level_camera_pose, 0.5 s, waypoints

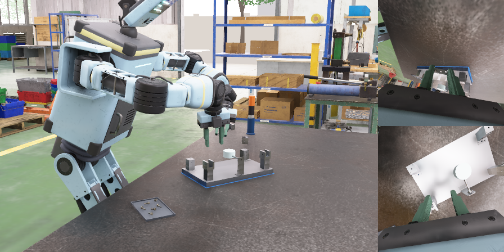R 94 410 1517, 5 98 20, 96 -11 26, 45. L 145 460 1858, -18 76 -63, 98 13 -13, 30. Base. Camera 558, 0 22 97, 100 0 0
R523602629505598520596489526045 L536615714482576437598513487030 B500500500

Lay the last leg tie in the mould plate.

R534592656517580557598494480045 L540607685475545414597505475000
